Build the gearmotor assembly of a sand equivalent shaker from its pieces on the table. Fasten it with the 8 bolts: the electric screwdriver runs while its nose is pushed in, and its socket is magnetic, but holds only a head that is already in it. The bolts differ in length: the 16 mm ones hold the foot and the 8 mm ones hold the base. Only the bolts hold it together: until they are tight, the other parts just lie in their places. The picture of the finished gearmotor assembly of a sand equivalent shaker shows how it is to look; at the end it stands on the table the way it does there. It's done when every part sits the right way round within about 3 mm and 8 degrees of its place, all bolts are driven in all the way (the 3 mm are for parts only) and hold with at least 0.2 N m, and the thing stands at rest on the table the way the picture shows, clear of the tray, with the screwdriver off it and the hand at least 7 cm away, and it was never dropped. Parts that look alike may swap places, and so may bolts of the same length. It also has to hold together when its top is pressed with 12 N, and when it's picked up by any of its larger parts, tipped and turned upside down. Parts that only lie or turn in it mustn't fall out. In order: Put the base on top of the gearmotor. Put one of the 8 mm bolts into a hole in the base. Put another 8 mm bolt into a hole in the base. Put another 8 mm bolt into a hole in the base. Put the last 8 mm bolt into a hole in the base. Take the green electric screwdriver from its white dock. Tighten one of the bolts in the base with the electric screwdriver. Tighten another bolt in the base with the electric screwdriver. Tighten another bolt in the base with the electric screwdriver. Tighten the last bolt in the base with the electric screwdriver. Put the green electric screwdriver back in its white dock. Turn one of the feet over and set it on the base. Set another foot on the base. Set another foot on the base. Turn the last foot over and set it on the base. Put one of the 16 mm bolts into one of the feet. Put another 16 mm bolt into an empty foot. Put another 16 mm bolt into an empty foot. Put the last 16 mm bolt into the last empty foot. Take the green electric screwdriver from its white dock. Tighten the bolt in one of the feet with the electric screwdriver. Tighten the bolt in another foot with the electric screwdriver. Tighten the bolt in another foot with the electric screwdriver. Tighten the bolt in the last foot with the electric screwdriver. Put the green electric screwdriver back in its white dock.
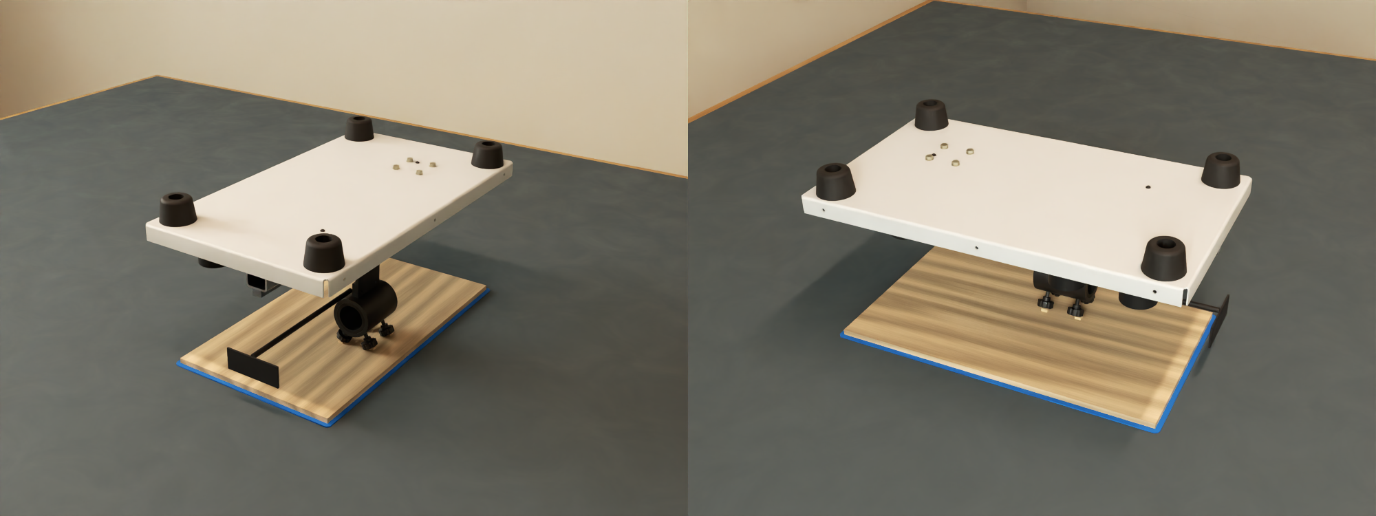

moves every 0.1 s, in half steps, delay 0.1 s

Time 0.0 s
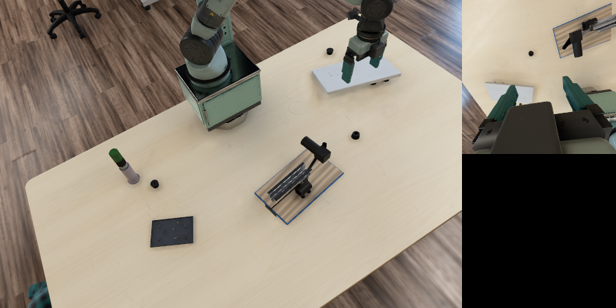C556 R571687438500600500413500451094e499599463

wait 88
R500492500
R502482500
R512466508504496498500
R525452519510490494490
R537470533516484489500
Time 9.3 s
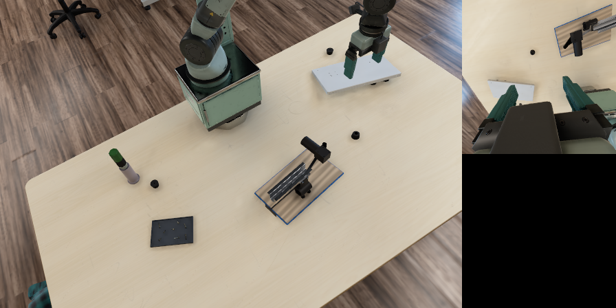C556 R573682439501600502414502449094e499599463

R546512542520480487482
R548544546523476485500
R540558544523476483490
R536562543523478483500
R536564543523476485492
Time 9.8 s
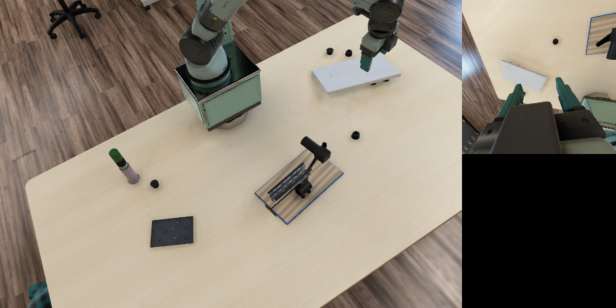C556 R584688450512597523428524435067e503603458

R534564543523476485500
R532562541523478483492
R528564539523478483500
R524570539523476485492
R518570539523476485500
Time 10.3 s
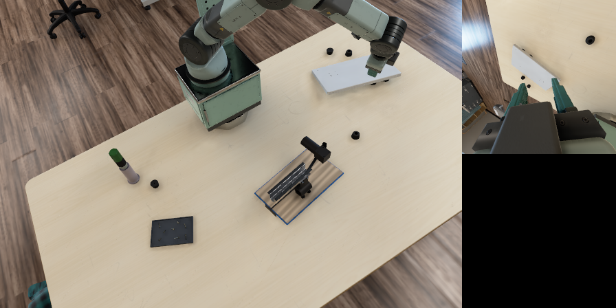C556 R593706462517587547448548429045e511614448

R514570540523476483492
R515568537523478483500
R516570539523478485500
R516570541523476485500
R518570541523476483500
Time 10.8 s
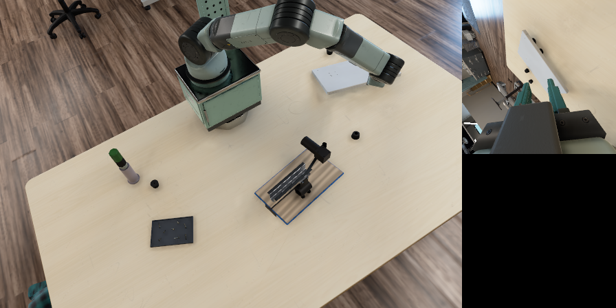C556 R597725473516571568473569434035e520634435

R516570539523476483500
R511566538523478485503
R506568540523476485500
R501566538523476485500
R499564538520480487495
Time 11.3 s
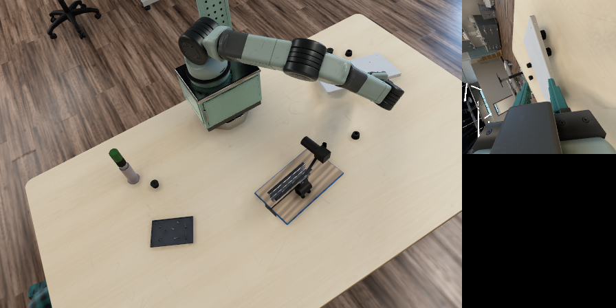C556 R600744484507552585498585448038e529664431

R499560538516486489500
R499550530510492494500
R499534522504496498500
R501518514
R500508508
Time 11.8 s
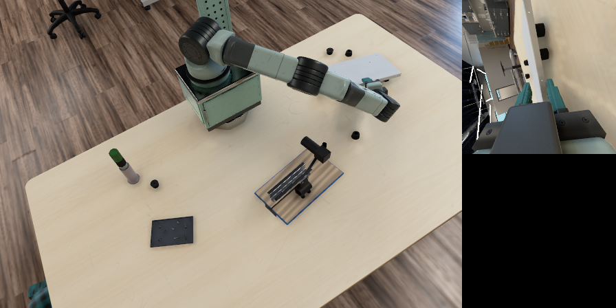C556 R600757492501543590509590457033e532685437

hold
hold
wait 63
R500502504
R502506512
R503510520
